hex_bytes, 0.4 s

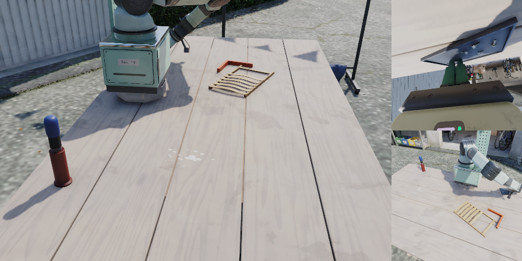R -195 610 1906, -72 68 12, -17 -1 -98, 6. Camera 634, 0 48 88, 100 0 0

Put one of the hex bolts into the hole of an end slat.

7DA9236258AD815BDCF62
